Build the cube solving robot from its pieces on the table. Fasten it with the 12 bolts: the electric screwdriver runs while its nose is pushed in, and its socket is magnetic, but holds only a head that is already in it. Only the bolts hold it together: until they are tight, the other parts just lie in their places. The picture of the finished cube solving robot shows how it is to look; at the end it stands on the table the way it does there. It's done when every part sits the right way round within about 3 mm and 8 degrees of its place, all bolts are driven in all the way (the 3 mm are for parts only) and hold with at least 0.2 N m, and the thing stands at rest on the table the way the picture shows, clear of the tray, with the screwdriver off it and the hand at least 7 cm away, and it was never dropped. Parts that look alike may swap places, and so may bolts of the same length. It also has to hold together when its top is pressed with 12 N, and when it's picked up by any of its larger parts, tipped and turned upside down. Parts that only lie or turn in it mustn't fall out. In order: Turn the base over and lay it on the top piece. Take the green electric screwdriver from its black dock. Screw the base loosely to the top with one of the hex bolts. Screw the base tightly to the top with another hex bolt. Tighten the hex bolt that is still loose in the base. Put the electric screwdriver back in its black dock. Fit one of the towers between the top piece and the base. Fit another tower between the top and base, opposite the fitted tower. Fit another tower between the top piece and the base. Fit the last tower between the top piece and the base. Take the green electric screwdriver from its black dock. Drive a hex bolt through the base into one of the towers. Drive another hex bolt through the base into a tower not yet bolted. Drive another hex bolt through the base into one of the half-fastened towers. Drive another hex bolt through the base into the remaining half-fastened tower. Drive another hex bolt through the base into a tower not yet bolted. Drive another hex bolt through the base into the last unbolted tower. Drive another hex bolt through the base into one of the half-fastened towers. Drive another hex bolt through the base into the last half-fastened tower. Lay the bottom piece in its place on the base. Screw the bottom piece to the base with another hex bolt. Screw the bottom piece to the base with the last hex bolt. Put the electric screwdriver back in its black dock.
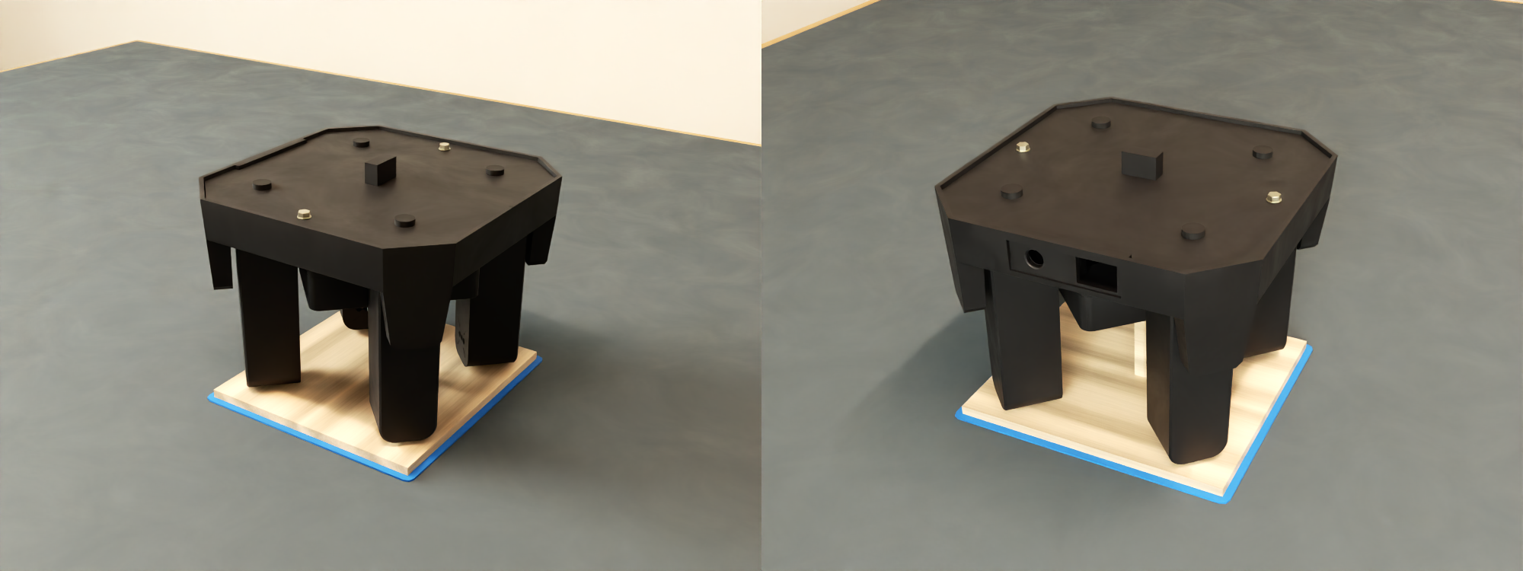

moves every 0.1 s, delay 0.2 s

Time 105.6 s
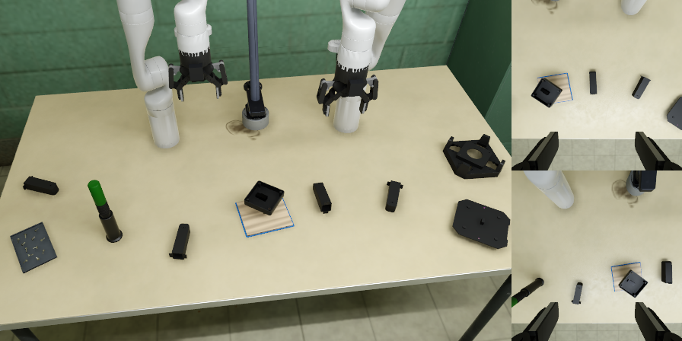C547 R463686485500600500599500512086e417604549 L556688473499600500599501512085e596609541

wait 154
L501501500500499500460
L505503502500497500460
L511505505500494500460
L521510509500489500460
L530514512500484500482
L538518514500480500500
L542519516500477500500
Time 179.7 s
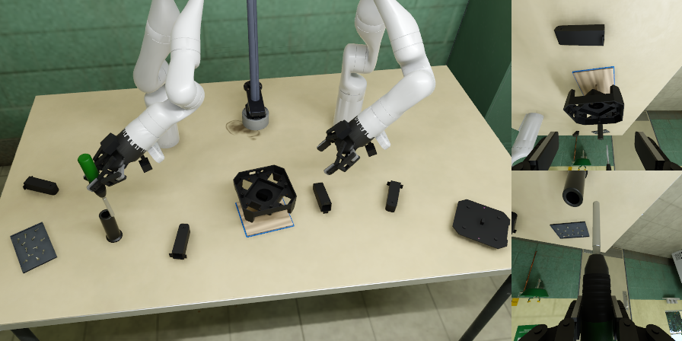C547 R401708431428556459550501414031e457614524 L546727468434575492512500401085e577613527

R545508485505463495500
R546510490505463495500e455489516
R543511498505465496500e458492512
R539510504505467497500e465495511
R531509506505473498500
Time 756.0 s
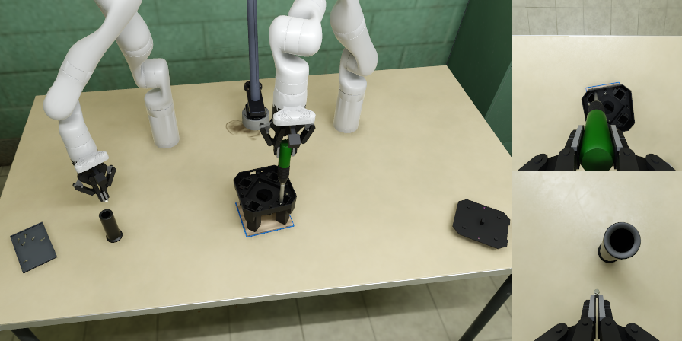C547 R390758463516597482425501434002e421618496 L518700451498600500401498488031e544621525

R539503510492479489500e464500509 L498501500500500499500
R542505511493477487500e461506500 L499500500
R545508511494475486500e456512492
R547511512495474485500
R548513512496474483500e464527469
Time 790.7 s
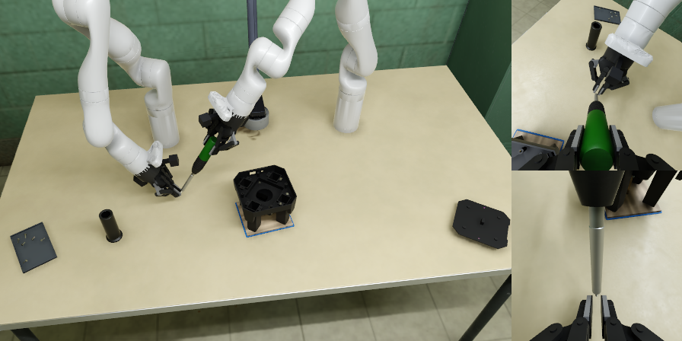C547 R438768476553585507512500401010e402624490 L468722478450586494449476583031e552614535

R500502500501500486500 L503494501
R501502500502500487500 L502495501
R501501500501500491500
hold
hold
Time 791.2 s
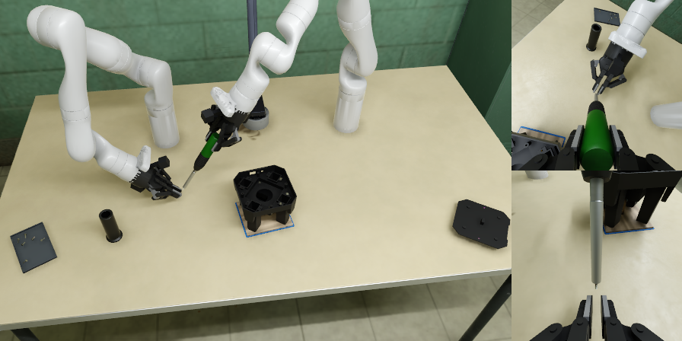C547 R439769475570570509512500401010e386634482 L470719479450586494449476583031e554613537

hold
hold
hold
hold
hold
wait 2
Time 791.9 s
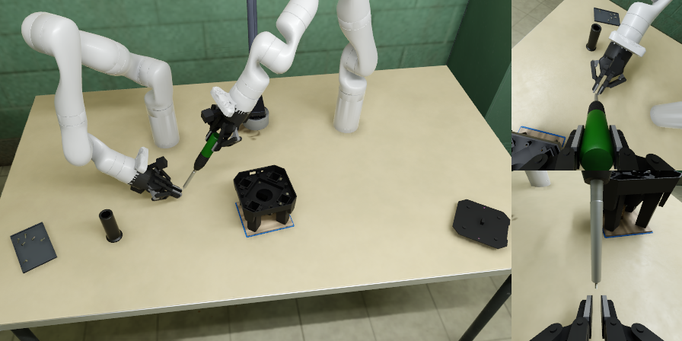C547 R439769476573568509512500401010e384636481 L470719479450586494449476583031e554613537

hold
hold
hold
hold
hold
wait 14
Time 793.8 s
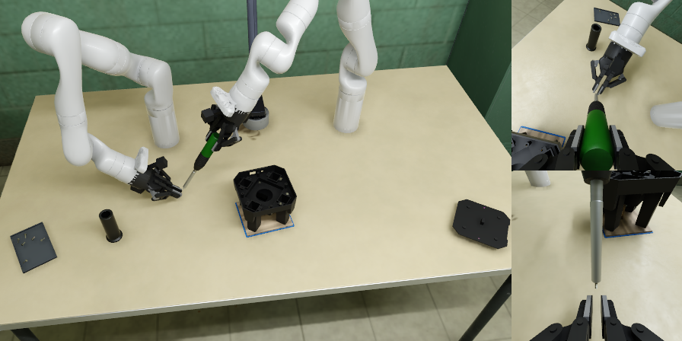C547 R439769476573568509512500401010e384636481 L470719479450586494449476583031e554613537

hold
hold
hold
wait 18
R499498500 L502496500
R497495500500500500503 L504492501500499500500
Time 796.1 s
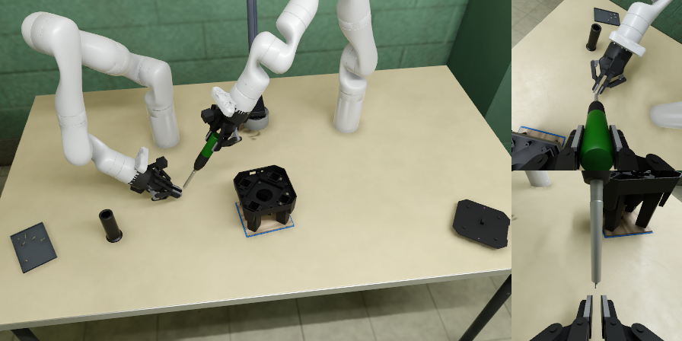C547 R439769476573568509512500401010e384636481 L470719479450586494449476583031e554613537

R491488499500502501503 L508483500500495498500
R484482497500504501503 L512476500501491496500
R480480495500506502495 L515471499501487494500e503493523
R478483494501509504500 L516472499502485493500e498495525
R479485494501510505500 L516474501502484493500e495497523
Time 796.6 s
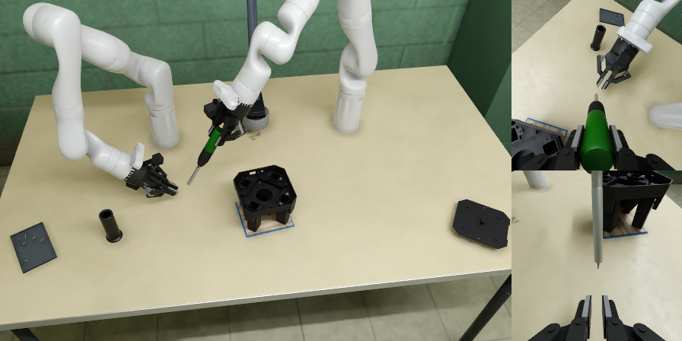C547 R435764475572569507509500400013e385632486 L473713479453588492443477579031e556611542

R476488493501511506500 L518475499503483493500e494498521
R473490491501514507500 L520474499504481492500e490500518
R470491489501516507500 L521474499504479491500e485502516
R468492489501517508500 L523475501505478491500e483504512
R465493488502518509500 L529478501507476491500
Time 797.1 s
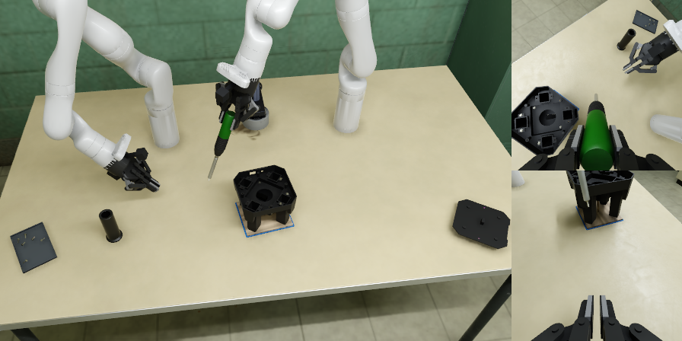C547 R422756471565576494489501401008e389622498 L483699479469594485419482556031e553610553

R463494487503519509500 L534479500509474491500
R457496486505522510500 L536486499510474491500
R451497486506525511500 L536495498510475492500
R450498486507526511500e525496497 L531504498508479494500
R452499486508525510500e531501483 L523509499507484496500
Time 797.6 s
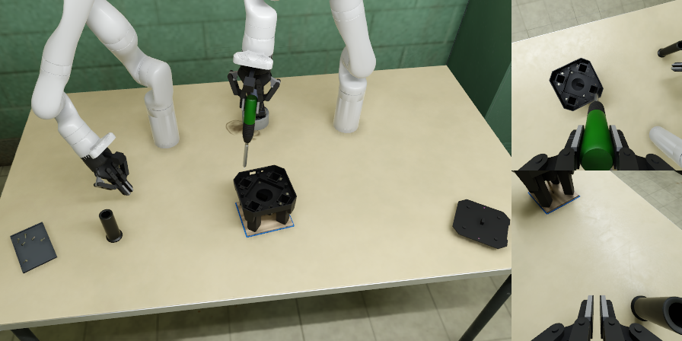C547 R403753464547585478455502411008e395616507 L499687480491599490401492513031e547612555

R453501485509525509500e532507472 L513510500505491497500
R451504486510525508500e530515462 L505509499502496498500
R450507486510525508500e529524452 L501505500
R450509486511525507500e527535443
R452511486512525506500e524547437
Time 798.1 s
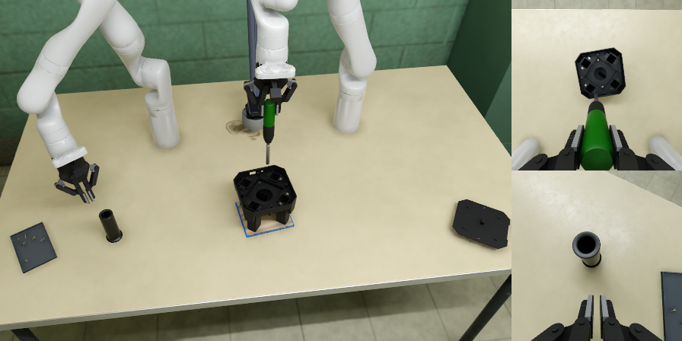C547 R377753456520595475418502442008e409618497 L509691479499600500401499488031e543613551

R452512487513525504500e518559435
R455514487512524503500e508567438
R459518488511523502500e496571445
R463521489511521501500e485567456
R468524492509518500500
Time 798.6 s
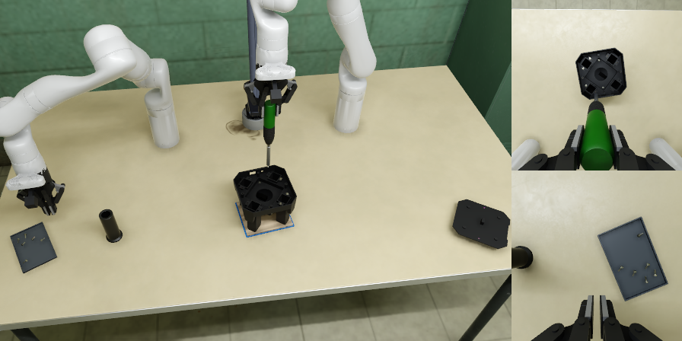C547 R351757448502600492401501486008e419644466 L509692479499600499401499488031e543613551

R476525494507514499500
R485524496504509499500
R493520498502504500500
R498514499
R500509500
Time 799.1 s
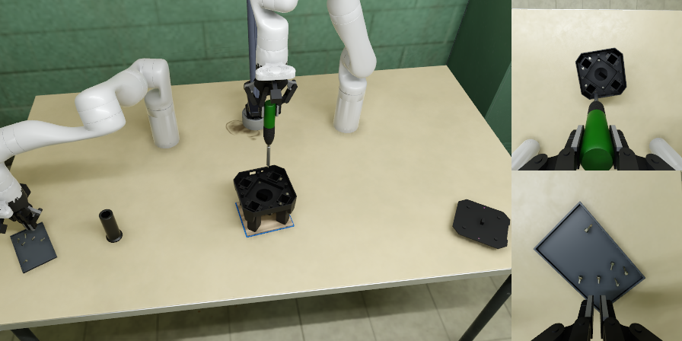C547 R336769443502600506401501516008e410669451 L509692479499600499401499488031e543613551

hold
hold
hold
hold
R500500500500501500500
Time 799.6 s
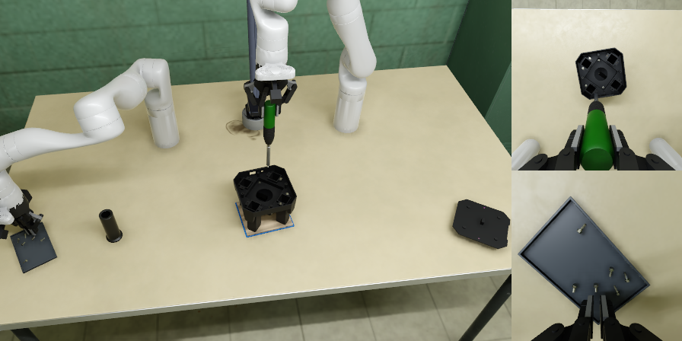C547 R335773443501600507401500517008e409672450 L509692479499600499401499488031e543613551

hold
hold
hold
hold
hold
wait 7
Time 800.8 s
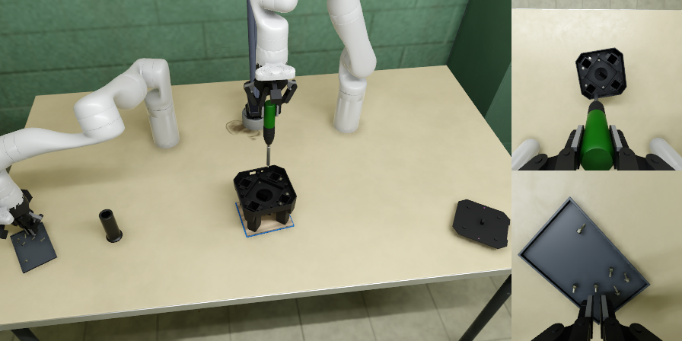C547 R335773443501600507402500518008e409672450 L509692479499600499401499488031e543613551

hold
hold
hold
hold
hold
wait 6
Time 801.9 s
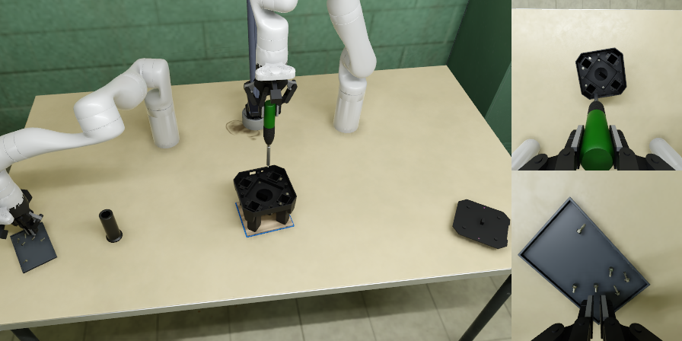C547 R335773443501600507402500518008e409672450 L509692479499600499401499488031e543613551

hold
hold
hold
hold
hold
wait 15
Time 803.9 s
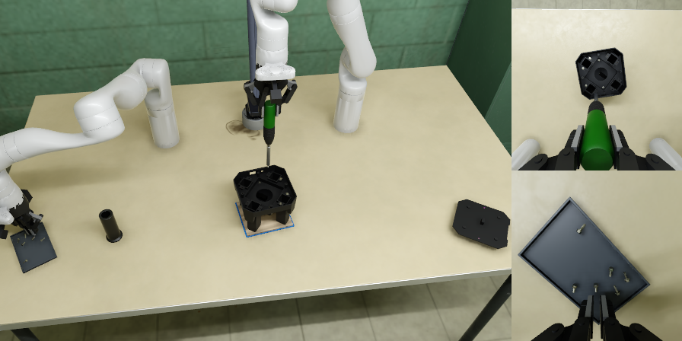C547 R335773443501600507402500518008e409672450 L509692479499600499401499488031e543613551

hold
hold
hold
hold
hold
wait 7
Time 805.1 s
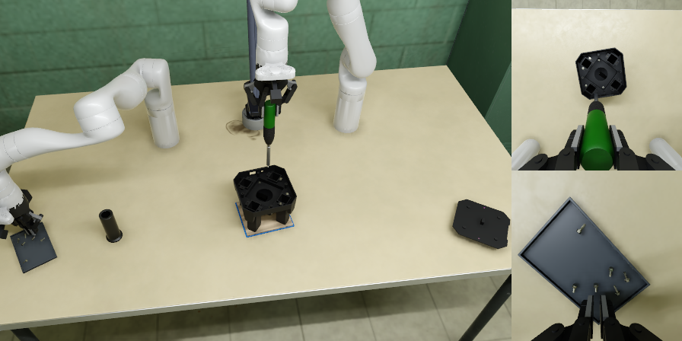C547 R335773443501600507402500518008e409672450 L509692479499600499401499488031e543613551

hold
hold
hold
hold
hold
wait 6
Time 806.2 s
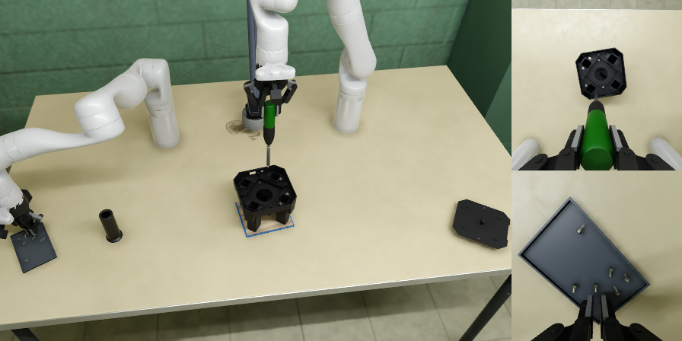C547 R335773443501600507402500518008e409672450 L509692479499600499401499488031e543613551

hold
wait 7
R499500498502500499500 L500502500
R496499496505501498500 L500505500
R493499494510503498500 L500508500
R491499492513505497500 L500510500
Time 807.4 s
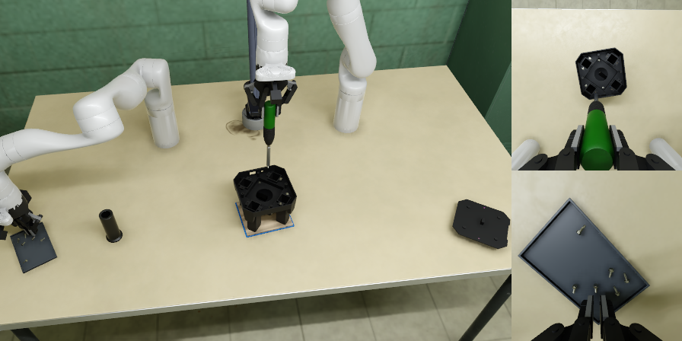C547 R335773443502600509402501518008e409672450 L509692479499600499401499488031e543613551

R491501492514505496500 L501509501
R490501493513505496500 L500507501
R494502494510504497500 L500504500
R496502496506502498500 L500504500e495502501
R498502498503501499500 L500503500
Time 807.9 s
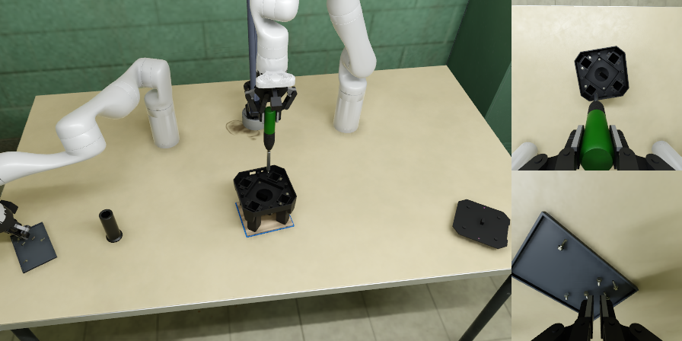C547 R331772439509595530403501526008e395685449 L509697480499600499401499488031e543613551

hold
L500500500
L500501500
L500501500
L500501500
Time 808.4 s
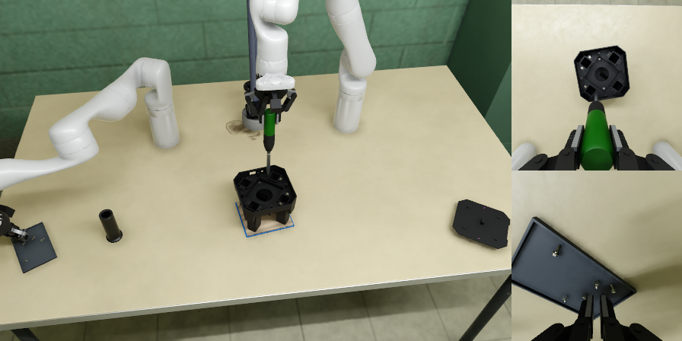C547 R330773438510593534404501527008e389689449 L509699480499600499401499488031e542614552

R500499500
L501501500
hold
L501502500
L500502500
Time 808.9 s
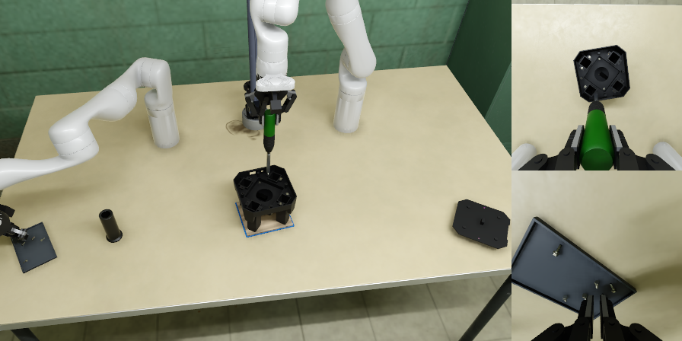C547 R330773438510593534404501527008e390689449 L509699480499600499401499488031e542614551

L500503500
hold
hold
hold
hold
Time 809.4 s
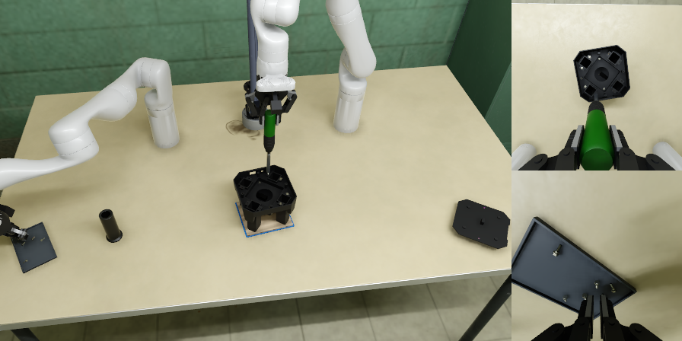C547 R330773438510593534404501527008e390689449 L509700479499600500401499488031e542614551

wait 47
R500501500
R500502500 L501501501
R500504500500499500500
R500505500
R501505500 L501501500
R501505500 L502501500
R500504500
R500503501
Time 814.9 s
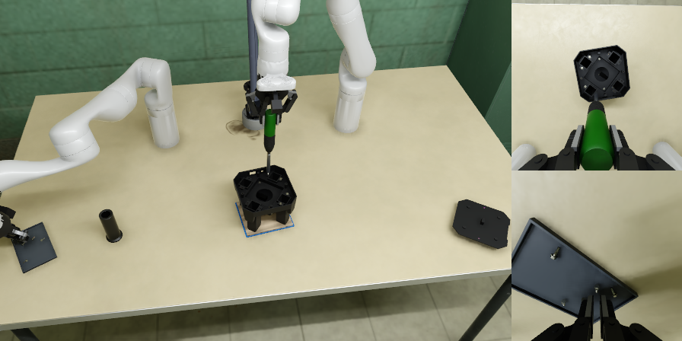C547 R330775438510593534404501526008e390690449 L510699480498600499401498488031e543614552

R499502501
R500502500 L501499499
R500502500
R500502500 L502499499500500499500
hold
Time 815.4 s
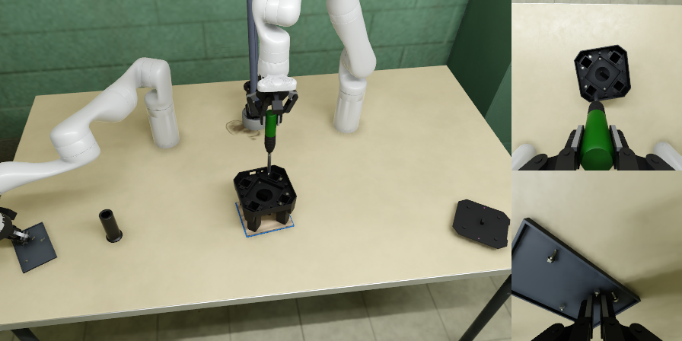C547 R330776438510593534404501526008e390691449 L510700480498600499401498488031e543613552

hold
L500499500
R500502500500500500493 L498500500
L497500501
L498501501
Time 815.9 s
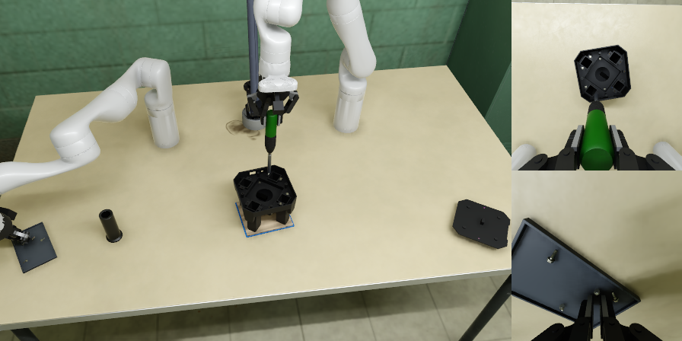C547 R330776438510593534404501526008e390691449 L511700480498600500401498488031e543613552

L499500501500500499500
R500499500
hold
hold
R500502500
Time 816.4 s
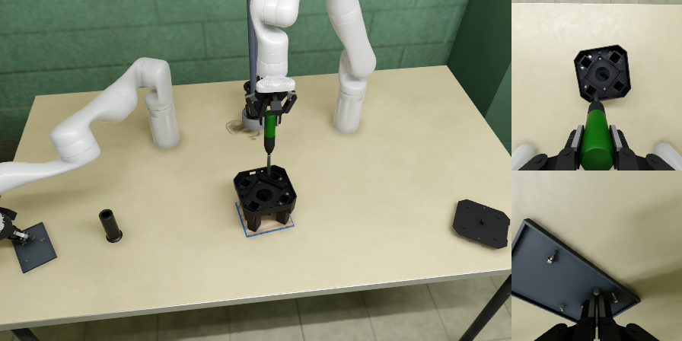C547 R330776438510593534404501526002e390691449 L510700480499600499401499488031e542614552

hold
hold
hold
L500499500
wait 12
R500498501
R500494501
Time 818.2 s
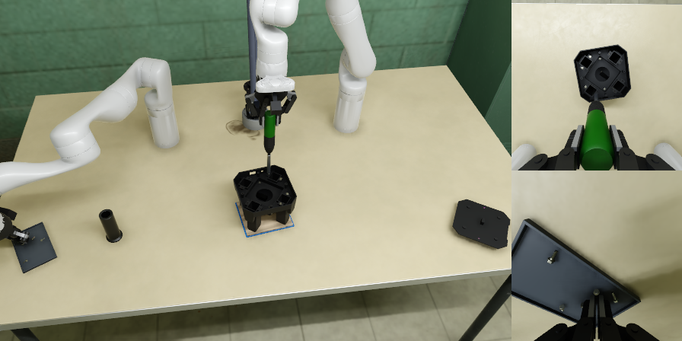C547 R330776438510593534404500526002e390691449 L510700480499600499401499488031e542614552

R503485502499498500500
R507478502498496501500
R515477503495492501500
R522479506493488501500
R527482508492485501500 L500500500
